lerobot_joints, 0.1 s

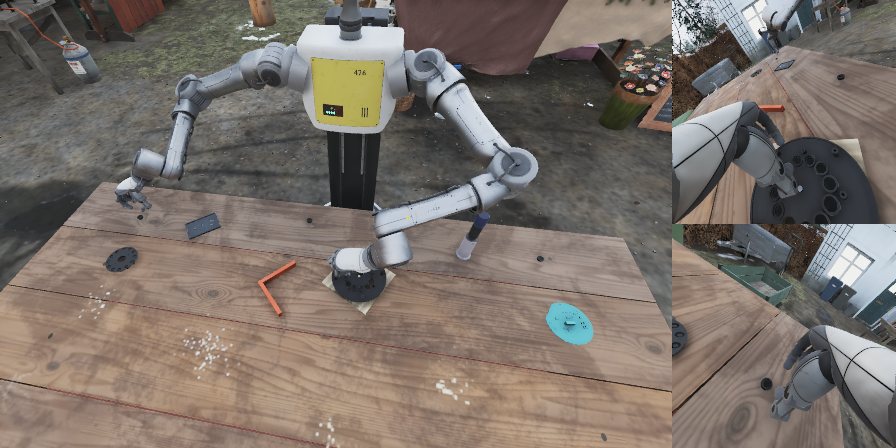R joints -16 69 -5 102 22 -75 108, 413 -747 37, 12 -8 -99, 8 -99 9, 18, tips 16 27 122, 17 75 124, 7 47 80, -11 44 71. L joints 62 49 -75 104 102 -44 -34, 560 60 48, -12 -9 -99, -1 100 -9, 18, tips 16 -26 122, 17 -75 124, 7 -48 74, -11 -44 67. Torso joints 698. Base. Camera 1037 129 870, -62 -12 -78, -17 99 -2
{"right_j1.pos": -16.5, "right_j2.pos": 69.5, "right_j3.pos": -5.4, "right_j4.pos": 101.7, "right_j5.pos": 21.7, "right_j6.pos": -75.3, "right_j7.pos": 108.4, "right_grip.pos": 17, "right_thumb_x.pos": 15.7, "right_thumb_y.pos": 26.5, "right_thumb_z.pos": 122.1, "right_index_x.pos": 17.4, "right_index_y.pos": 74.6, "right_index_z.pos": 123.8, "right_middle_x.pos": 6.6, "right_middle_y.pos": 46.9, "right_middle_z.pos": 80.0, "right_ring_x.pos": -10.7, "right_ring_y.pos": 43.6, "right_ring_z.pos": 71.3, "left_j1.pos": 62.1, "left_j2.pos": 48.6, "left_j3.pos": -74.9, "left_j4.pos": 103.7, "left_j5.pos": 102.4, "left_j6.pos": -44.3, "left_j7.pos": -34.4, "left_grip.pos": 18, "left_thumb_x.pos": 15.7, "left_thumb_y.pos": -26.4, "left_thumb_z.pos": 122.2, "left_index_x.pos": 17.2, "left_index_y.pos": -74.7, "left_index_z.pos": 123.8, "left_middle_x.pos": 6.8, "left_middle_y.pos": -47.5, "left_middle_z.pos": 73.8, "left_ring_x.pos": -10.8, "left_ring_y.pos": -43.8, "left_ring_z.pos": 66.5, "t1.pos": 697.7, "forward.pos": 0.0, "left.pos": 0.0, "turn_left.pos": 0.0}

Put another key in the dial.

{"right_j1.pos": -16.4, "right_j2.pos": 69.5, "right_j3.pos": -5.4, "right_j4.pos": 101.7, "right_j5.pos": 21.7, "right_j6.pos": -75.3, "right_j7.pos": 108.4, "right_grip.pos": 17, "right_thumb_x.pos": 15.5, "right_thumb_y.pos": 26.5, "right_thumb_z.pos": 122.1, "right_index_x.pos": 16.9, "right_index_y.pos": 74.2, "right_index_z.pos": 123.7, "right_middle_x.pos": 6.8, "right_middle_y.pos": 47.0, "right_middle_z.pos": 79.7, "right_ring_x.pos": -10.6, "right_ring_y.pos": 43.7, "right_ring_z.pos": 70.9, "left_j1.pos": 62.6, "left_j2.pos": 48.2, "left_j3.pos": -74.1, "left_j4.pos": 102.3, "left_j5.pos": 103.7, "left_j6.pos": -45.5, "left_j7.pos": -35.3, "left_grip.pos": 18, "left_thumb_x.pos": 15.9, "left_thumb_y.pos": -26.6, "left_thumb_z.pos": 122.2, "left_index_x.pos": 17.0, "left_index_y.pos": -75.2, "left_index_z.pos": 123.7, "left_middle_x.pos": 6.9, "left_middle_y.pos": -46.9, "left_middle_z.pos": 79.5, "left_ring_x.pos": -10.7, "left_ring_y.pos": -43.3, "left_ring_z.pos": 70.2, "t1.pos": 697.9, "forward.pos": 0.0, "left.pos": 0.0, "turn_left.pos": 0.0}
